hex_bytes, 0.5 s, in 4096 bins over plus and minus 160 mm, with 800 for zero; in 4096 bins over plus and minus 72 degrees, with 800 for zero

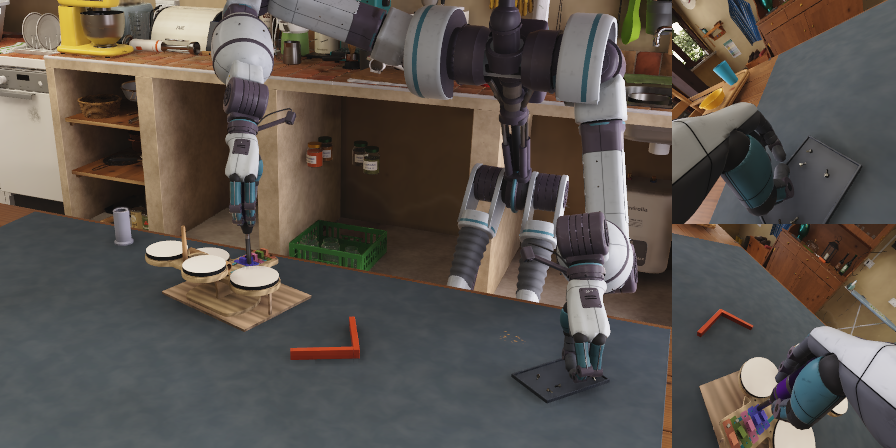R -186 595 1570, -1 100 2, -11 2 -99, 25, tips 21 35 153, 33 79 154, 9 81 154. L 428 758 1198, -3 100 -3, -4 3 100, 0, tips 24 -45 133, 27 -72 135, 8 -54 93. Base. Camera 1547, 0 37 93, 100 0 0

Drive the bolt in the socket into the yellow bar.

83A7F67F2800800800EB4800800800800800800800800800800800800800800800FFF800800800800800800800800800800800800
